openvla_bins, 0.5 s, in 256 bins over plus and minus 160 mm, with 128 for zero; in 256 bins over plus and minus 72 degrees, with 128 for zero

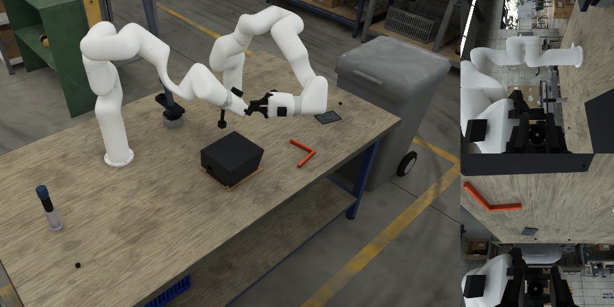R 60 -178 1605, 57 17 81, -66 -49 57, 26. L 105 -193 1631, -100 2 -1, 1 76 64, 16. Camera 1172, 1 -76 -65

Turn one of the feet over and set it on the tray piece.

128 128 128 128 128 128 34 128 128 128 128 128 128 30
